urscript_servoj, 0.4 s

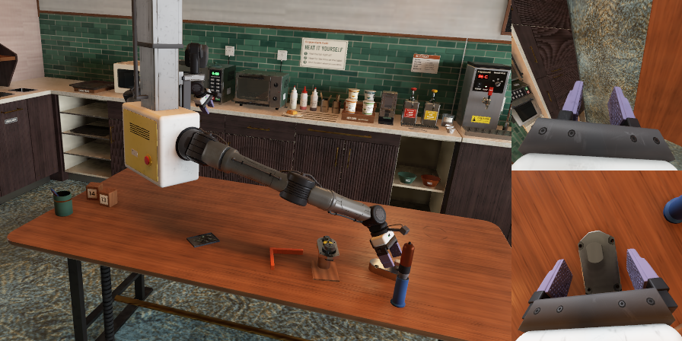R joints 62 67 -84 46 -119 52 73, 491 -807 65, 14 -55 -82, -97 -23 0, 89. L joints 101 70 -81 114 72 -88 -33, 527 403 398, 56 15 -82, -79 -21 -58, 43. Torso joints 308. Base. Camera -860 -1482 867, 65 69 -33, 74 -67 6
servoj([1.0861, 1.1648, -1.4730, 0.8007, -2.0856, 0.8995, 1.2669]) # right
rq_move(15) # right
servoj([1.7690, 1.2264, -1.4131, 1.9876, 1.2506, -1.5322, -0.5770]) # left
rq_move(139) # left
set_torso([0.308])
set_base([0.000, 0.000, 0.0000])

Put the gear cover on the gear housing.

servoj([1.0771, 1.1584, -1.4732, 0.7916, -2.0847, 0.8903, 1.2701]) # right
set_base([0.000, 0.000, -0.0005])
